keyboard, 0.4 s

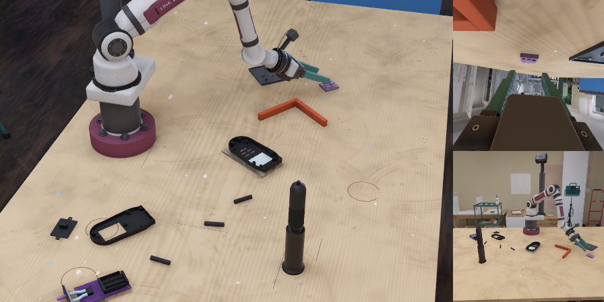R 251 1110 1816, 78 50 37, -43 0 90, 50. Camera 1160, -1 60 80, 100 1 0

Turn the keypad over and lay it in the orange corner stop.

> d3 f10 w1
